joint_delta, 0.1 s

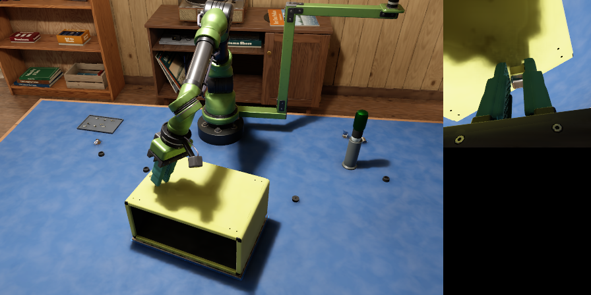R joints -10 26 -16 88 -35 74 105, 466 -86 183, 5 -35 -94, 83 -51 24, 18. Camera 1140 166 814, -78 -11 -61, -13 99 -1

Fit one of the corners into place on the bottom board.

R471487508492485547488498
